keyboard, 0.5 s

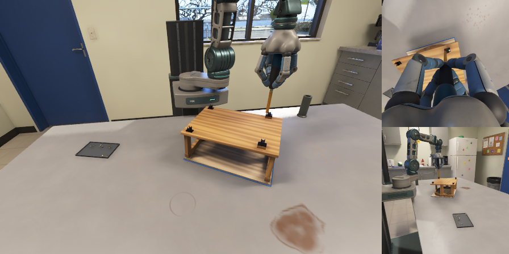R 276 177 590, 0 100 0, 4 0 -100, 19, tips 0 -19 155, 19 0 155, 0 19 155, -19 0 155. Base. Camera 448, -2 51 86, 100 4 0

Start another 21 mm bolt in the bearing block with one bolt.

> x15
